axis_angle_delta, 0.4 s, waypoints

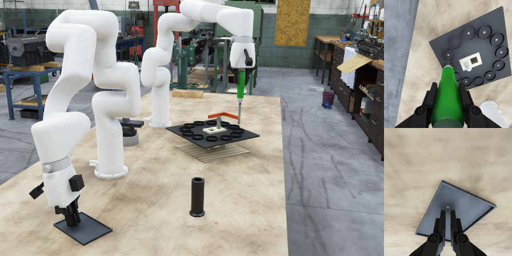R 111 -718 35, 21 0 -98, 2 100 0, 8. L 508 37 326, 1 0 -100, -93 -37 -1, 34. Camera 630 -1581 596, -19 94 -29, 98 21 2

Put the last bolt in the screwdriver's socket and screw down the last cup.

right position: 0.0 0.0 -0.7; gripper: 0.9
left position: 0.0 0.0 0.1; gripper: 0.0
